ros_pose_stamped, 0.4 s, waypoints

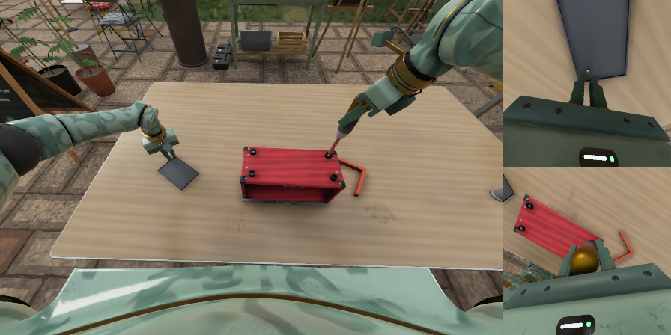R 468 -242 311, 27 22 -94, 63 -77 0, 34. L 555 333 32, 0 0 -100, -49 87 0, 11. Base. Head 0 57. Camera 140 0 592, 54 0 -84, 0 -100 0
right_pose: {position: {x: 0.4680, y: -0.2421, z: 0.3107}, orientation: {x: -0.927, y: -0.330, z: -0.167, w: 0.061}}
right_gripper: {position: 0.0338}
left_pose: {position: {x: 0.5552, y: 0.3328, z: 0.0324}, orientation: {x: -0.255, y: 0.967, z: -0.001, w: 0.001}}
left_gripper: {position: 0.0111}
base: {forward: 0.0000, left: 0.0000, turn_left: 0.000}
head: {pan: 0.000, tilt: 0.996}

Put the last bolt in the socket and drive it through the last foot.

right_pose: {position: {x: 0.4681, y: -0.2416, z: 0.3229}, orientation: {x: -0.927, y: -0.330, z: -0.168, w: 0.061}}
right_gripper: {position: 0.0238}
left_pose: {position: {x: 0.5549, y: 0.3330, z: 0.0322}, orientation: {x: -0.255, y: 0.967, z: -0.002, w: 0.001}}
base: {forward: -0.0001, left: 0.0000, turn_left: 0.000}
